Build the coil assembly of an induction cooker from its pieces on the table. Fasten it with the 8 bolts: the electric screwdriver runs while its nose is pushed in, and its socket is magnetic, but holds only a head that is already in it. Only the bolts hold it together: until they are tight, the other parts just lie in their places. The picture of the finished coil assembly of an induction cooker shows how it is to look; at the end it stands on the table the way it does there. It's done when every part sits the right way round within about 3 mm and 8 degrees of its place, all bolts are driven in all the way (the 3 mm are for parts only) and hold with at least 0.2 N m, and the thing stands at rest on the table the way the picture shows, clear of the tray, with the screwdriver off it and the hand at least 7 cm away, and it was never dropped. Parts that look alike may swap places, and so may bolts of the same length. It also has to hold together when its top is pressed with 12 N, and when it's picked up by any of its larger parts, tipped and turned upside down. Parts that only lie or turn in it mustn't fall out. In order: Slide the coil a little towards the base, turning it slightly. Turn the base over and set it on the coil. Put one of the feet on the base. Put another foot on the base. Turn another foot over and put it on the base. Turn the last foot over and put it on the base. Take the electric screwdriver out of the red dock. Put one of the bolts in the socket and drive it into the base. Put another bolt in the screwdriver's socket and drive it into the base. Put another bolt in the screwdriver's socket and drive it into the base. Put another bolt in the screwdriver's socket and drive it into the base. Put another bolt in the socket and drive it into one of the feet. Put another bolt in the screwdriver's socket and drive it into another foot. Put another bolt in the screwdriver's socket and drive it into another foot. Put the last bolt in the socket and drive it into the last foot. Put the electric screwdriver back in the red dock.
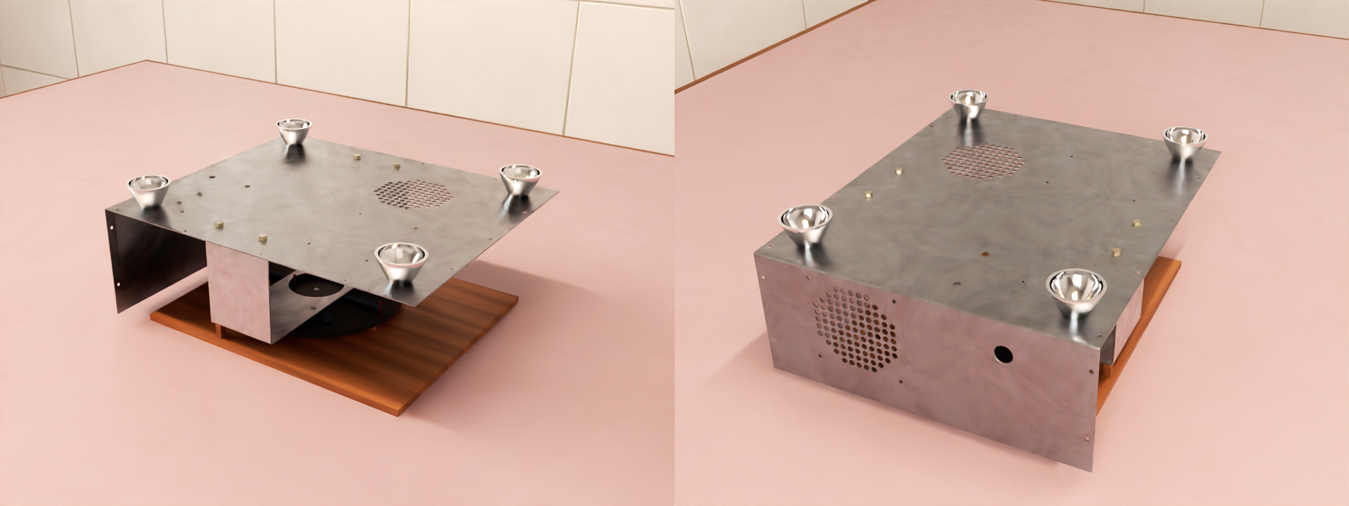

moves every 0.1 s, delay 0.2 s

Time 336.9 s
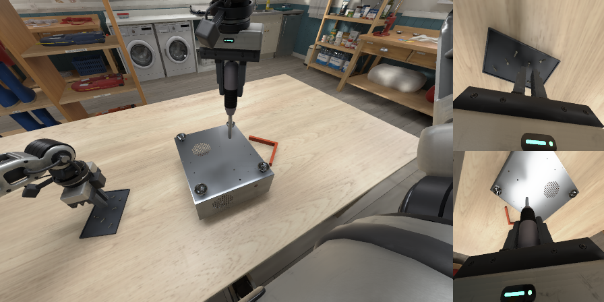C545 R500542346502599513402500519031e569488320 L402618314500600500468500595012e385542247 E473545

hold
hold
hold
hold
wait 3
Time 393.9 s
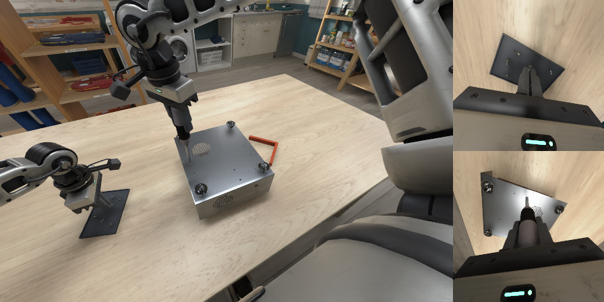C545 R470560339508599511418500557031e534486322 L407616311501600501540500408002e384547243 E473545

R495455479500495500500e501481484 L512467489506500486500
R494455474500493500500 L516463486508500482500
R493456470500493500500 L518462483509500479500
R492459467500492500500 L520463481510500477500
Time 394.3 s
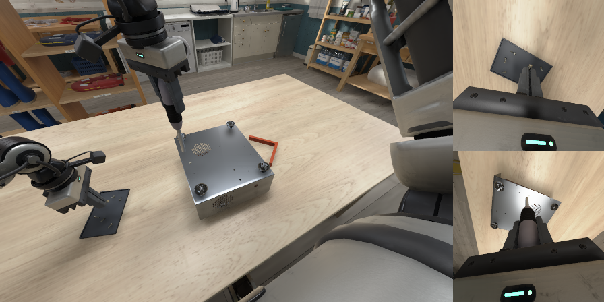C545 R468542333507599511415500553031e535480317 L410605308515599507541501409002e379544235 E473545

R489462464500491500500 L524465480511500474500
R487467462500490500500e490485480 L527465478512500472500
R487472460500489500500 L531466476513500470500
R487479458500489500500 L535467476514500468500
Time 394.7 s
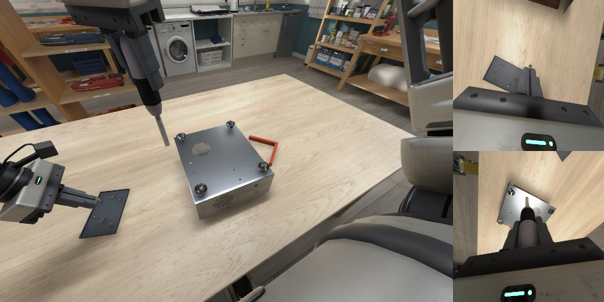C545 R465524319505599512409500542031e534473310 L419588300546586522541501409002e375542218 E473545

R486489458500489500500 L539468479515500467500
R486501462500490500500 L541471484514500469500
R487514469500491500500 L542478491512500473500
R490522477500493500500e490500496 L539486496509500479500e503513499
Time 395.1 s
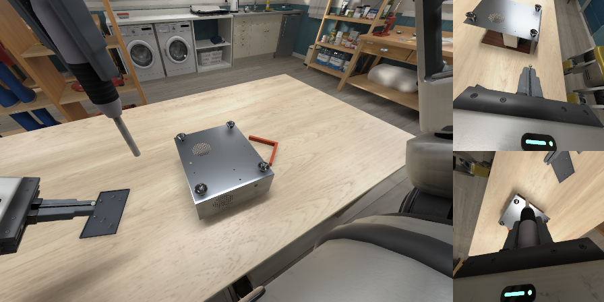C545 R459515301503599513404500526031e528468302 L434573290578550537542501409002e375543199 E473545

R494524486499495500500 L531493501505500486500
R498520493 L522498503503500493500
R499513498 L513501503
R500506500 L506501502
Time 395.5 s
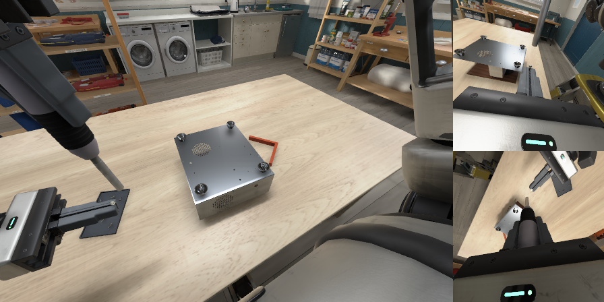C545 R454524290502599513401500515031e523469300 L450567288589518541542501409002e377548198 E473545

R500502500 L502500501500500500500
L501500500
hold
hold
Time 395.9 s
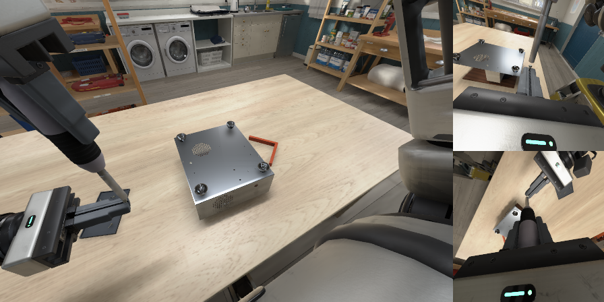C545 R454528290502599513401500515031e523469301 L454567289590516542542501409002e377550199 E473545

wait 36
R500500499
R499501499
R499502499
R499502500
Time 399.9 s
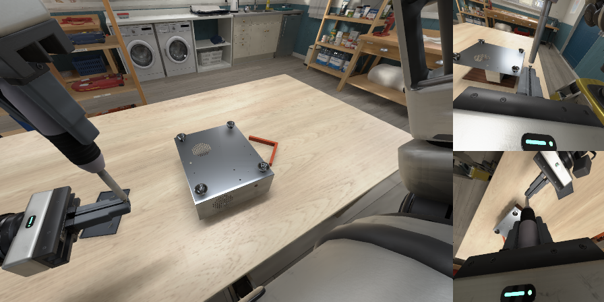C545 R454528290502599513401500515031e523470301 L454567289590516542542501409002e377550199 E473545

R500502500
R500501500
R499500500
R499500499
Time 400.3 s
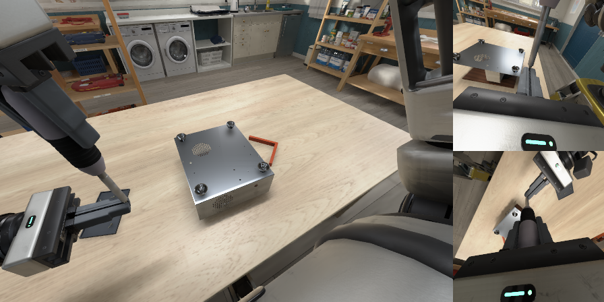C545 R454529290502599513401500515031e522470301 L454567289590516542542501409002e377550199 E473545

hold
R501500499
hold
R502500499
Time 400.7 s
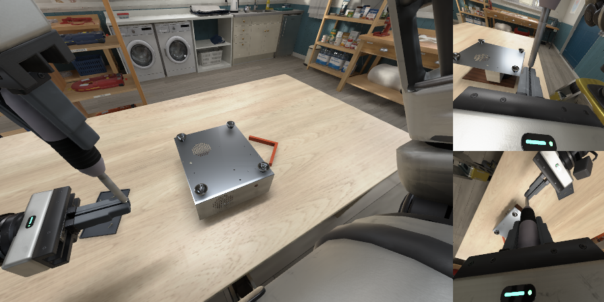C545 R453530289502599513401500515031e522470301 L454567289590516542542501409002e377550199 E473545

R501500500
R500500501
hold
hold
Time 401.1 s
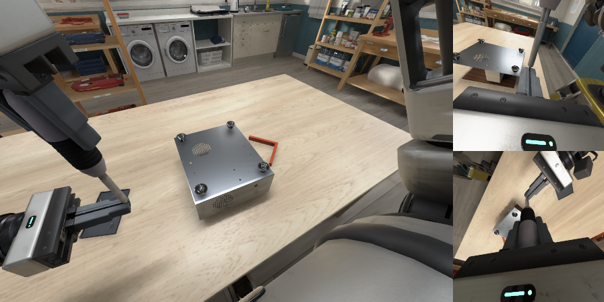C545 R454530289502599513401500515031e522470301 L454567289590516542542501409002e377550199 E473545

R500499499500504500500
R500499499500512500500e499496492
R500499499500518500500
R501499499500519500500
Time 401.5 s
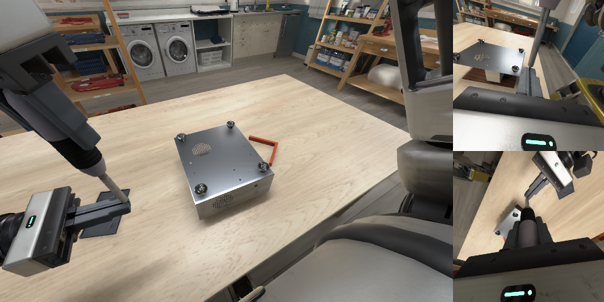C545 R454529289503599513402500520031e522470301 L454567289590516542542501409002e377550199 E473545

R501500500500519500500e497502501
R501500500500520500500
R501500500500520500500
R501500499500519500500
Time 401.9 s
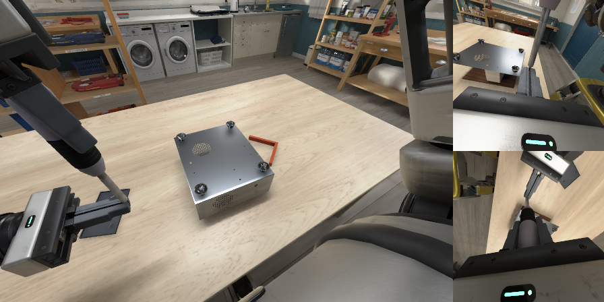C545 R454529289506599512412500547031e521469299 L454567289590516542542501409002e377550199 E473545

R501500499500519500500
R501500500500519500500
R500500499500519500500
R500500499500519500500
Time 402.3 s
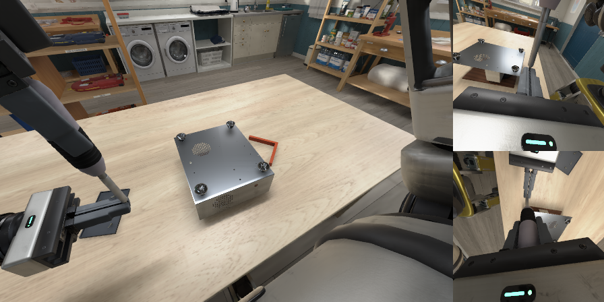C545 R454529289509599509430500571031e520468297 L454567289590516542542501409002e377550199 E473545

R500500499500520500500e498502503
R501500499500520500500
R501500500500519500500
R500500499500519500500
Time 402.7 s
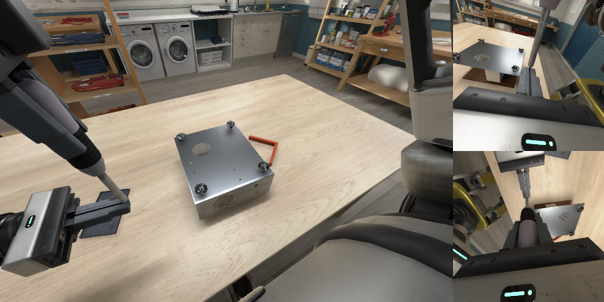C545 R455529289512599506454500589031e519468296 L454567289590516542542501409002e377550199 E473545

R500500499500514500500
R500500500500504500500
R500500500500497500500
R500501500500495500500
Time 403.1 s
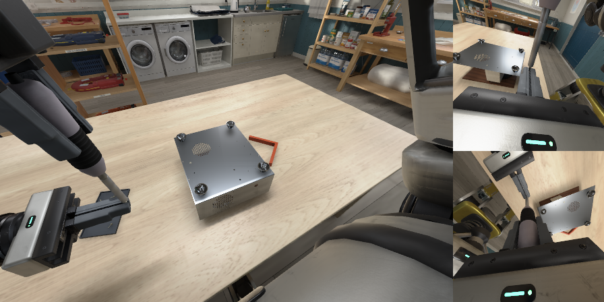C545 R455530289513599503476500597031e519468295 L454567289590516542542501409002e377550199 E473545

R500501500500495500500
R500501500500495500500
R500500500500496500500
hold
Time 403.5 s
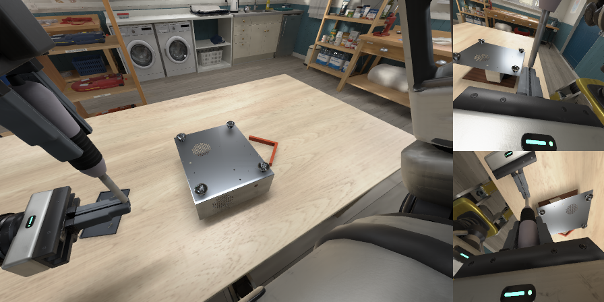C545 R455530289513599504469500595031e519468296 L454567289590516542542501409002e377550199 E473545

hold
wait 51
L500500500500500500514
L500500500500500500510
hold
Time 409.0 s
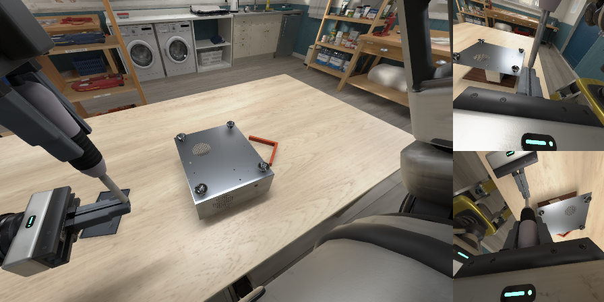C545 R455530289512599505466500594031e519468296 L454567289590516542542501409002e377550199 E473545

hold
L499500500
R500497500 L497500498
R501493502 L492499497
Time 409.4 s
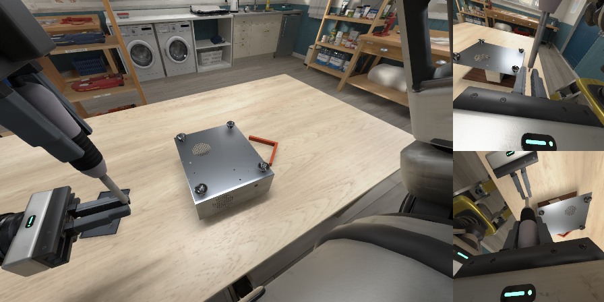C545 R455530289513599505466500594031e519468296 L454567289590516542542501409012e377550199 E473545

R505487505500499500500 L484497496499500503500
R510482510500498501500 L475497497497500507500
R518480517500496501500 L468497502495500512500
R526481524500495500500 L464499507494500516500
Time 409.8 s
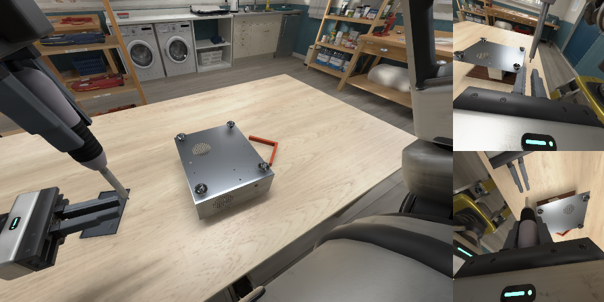C545 R456526290512599505466500594031e520468296 L449566287589519542542501409012e377548197 E473545

R532487530500494499500e533499513 L465504512493501520500
R536494534500493500500 L467509516492501522500
R538500536500493500500 L470513520491501522500
R539504537500494500500e539509517 L473515522491501522500
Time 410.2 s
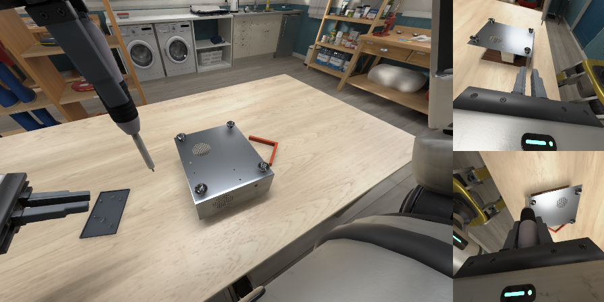C545 R468520302511599506458500591031e532467301 L433567291581545538541503409012e375542198 E473545

R538508535500493499500 L475517522492501521500
R536510533500493500500 L476518522492501521500
R536513533500494500500e535516512 L476520523492501521500
R537516533500494500500 L476523524492501521500e505494538
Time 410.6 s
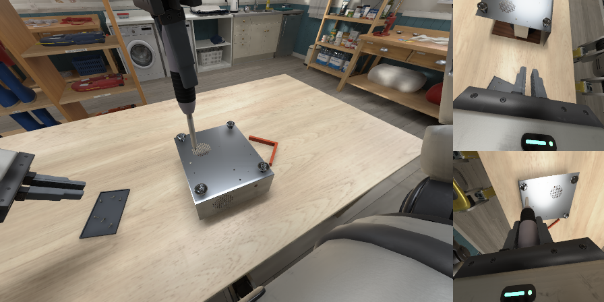C545 R485523317511599507449500586031e549471309 L421574300562573529538504408012e374541212 E473545

R536519532500494500500 L478526523491501520500
R535522531500494499500 L480528522492501520500
R533525530500494499500 L481532520492502519500
R530526529500494500500 L481535519492502519500
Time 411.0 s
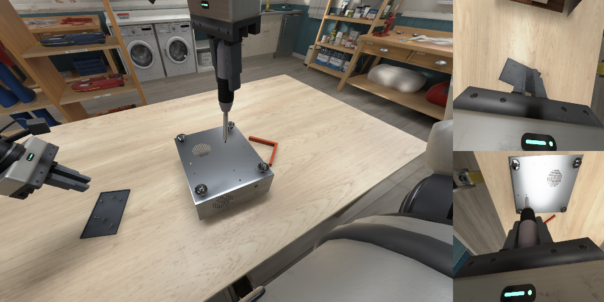C545 R500531332509599508441499581031e564479315 L411585310537591517536503407012e376540228 E473545

R527529527500494500500e523522503 L482539517493501518500
R524531524500495500500 L484542515494501515500
R518532517500496500500 L489542512495501512500
R512531512 L493538509497501509500
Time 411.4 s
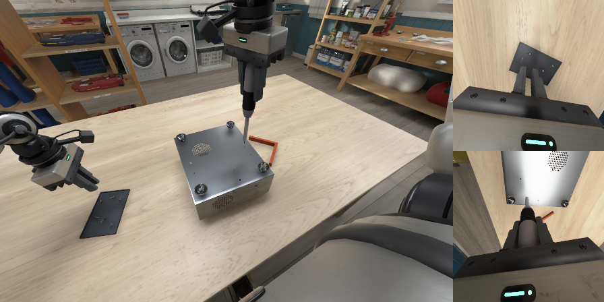C545 R513543344509599508434500575031e576489317 L403600318512599505533501406012e382541243 E473545

R507526506501499500500e507518506 L497532505498501505500
R503520502 L498525502
R502512501500499500500 L500516500500500501500
R501507500 L500509499
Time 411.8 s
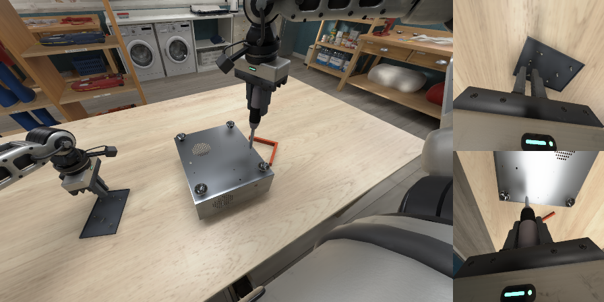C545 R518556349509599509431499573031e581497320 L400615322501600500532499405012e388546252 E473545

hold
hold
hold
L500500500
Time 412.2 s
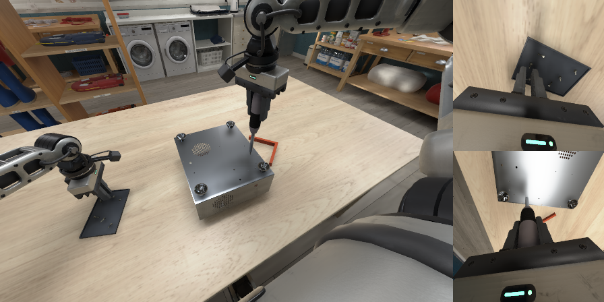C545 R519559349509599509431499572031e582500320 L400618322500600500532500405012e390548252 E473545

hold
hold
hold
hold
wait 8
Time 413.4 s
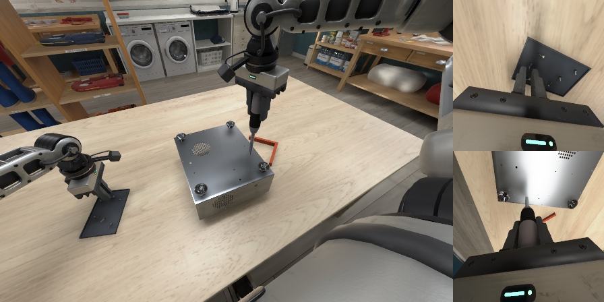C545 R519559349509599509431499572031e582500320 L400618322500600500532500405012e390548252 E473545

hold
hold
hold
hold
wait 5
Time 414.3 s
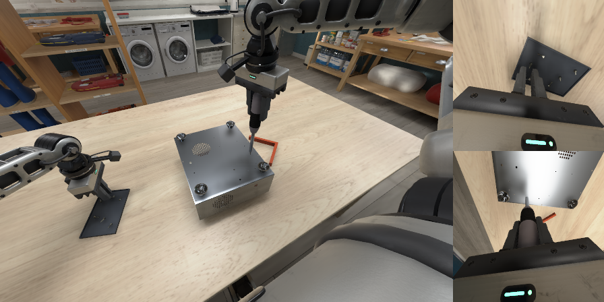C545 R519559349509599509431499572031e582500320 L400618322500600500532500405012e390548252 E473545

hold
hold
hold
hold
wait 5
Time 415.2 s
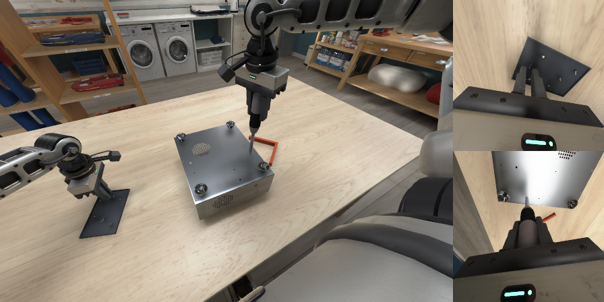C545 R519559349509599509431499572031e582500320 L400618322500600500532500405012e390548252 E473545

hold
hold
hold
hold
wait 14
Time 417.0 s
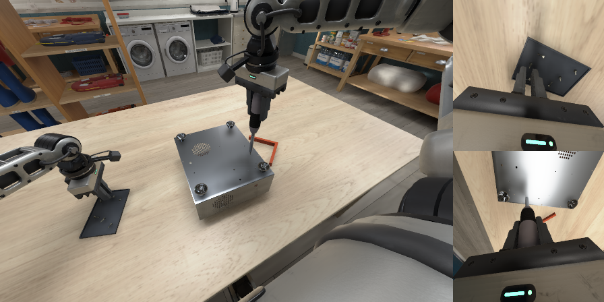C545 R519559349509599509431499572031e582500320 L400618322500600500532500405012e390548252 E473545

R500500500
R499501500
R499501500
R500501500
R501501500
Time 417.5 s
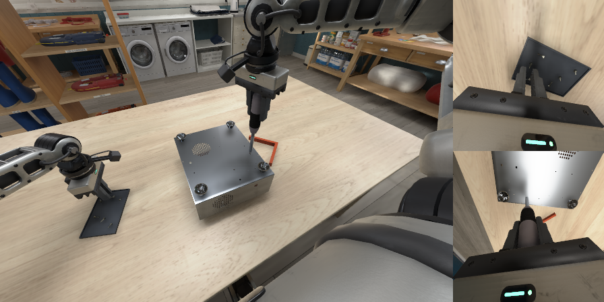C545 R518560349509599509431499572031e582500320 L400618322500600500532500405012e390548252 E473545

R501501500
hold
R500501500
hold
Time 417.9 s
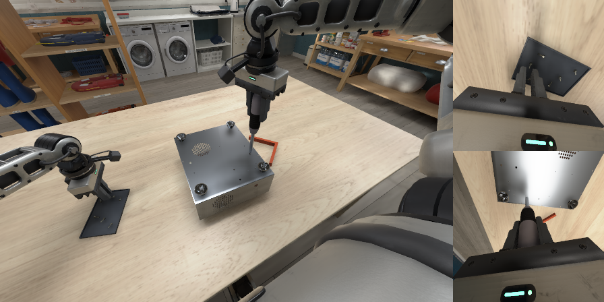C545 R518560349509599509431499572031e582500321 L400618322500600500532500405012e390548252 E473545

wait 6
R501500500
hold
R502500499
hold
R502500500
hold
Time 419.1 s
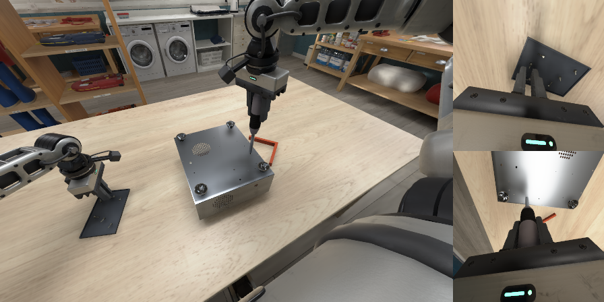C545 R519560349509599509431499572031e582500320 L400618322500600500532500405012e390548252 E473545

R501500501
R500500502
R499500502
R498500500
